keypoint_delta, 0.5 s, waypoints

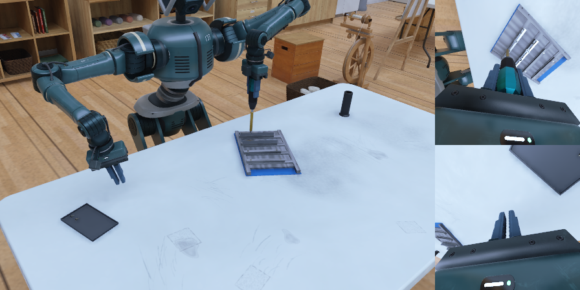R -284 726 1023, 25 96 13, -95 27 -16, 8. L 152 607 1449, 1 100 0, 48 -1 -88, 33. Base. Camera 1575, 1 50 86, 100 -3 0

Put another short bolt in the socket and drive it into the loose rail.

R437524447457516460449503492 L500499500484500529516499471 B500500500
